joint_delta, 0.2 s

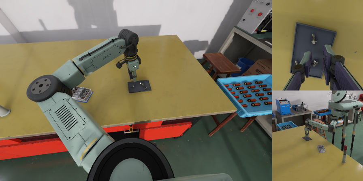R joints -49 92 79 105 -97 -95 18, 717 -49 76, 2 -9 -100, 96 26 0, 20. Torso joints 579. Base. Camera 232 -9 543, 63 -7 -77, -11 -99 0

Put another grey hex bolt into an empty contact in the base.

R539487506476506503637500 T504 B500500500
